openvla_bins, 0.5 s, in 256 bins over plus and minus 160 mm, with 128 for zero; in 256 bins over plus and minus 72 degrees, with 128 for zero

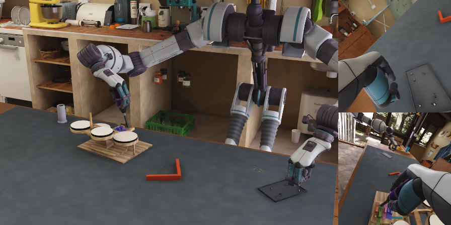R -210 -41 1732, 21 91 37, 65 15 -75, 25, tips 23 35 153, 34 80 154, 9 80 154. L 440 244 1341, -1 93 37, 78 -23 58, 0, tips 24 -44 134, 27 -72 136, 9 -54 93. Base. Camera 1547, 0 -93 -37

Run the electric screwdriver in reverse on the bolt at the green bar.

128 126 128 126 116 123 22 128 128 128 128 128 128 128 128 128 128 128 128 128 128 128 0 128 128 128 128 128 128 128 128 128 128 128 128
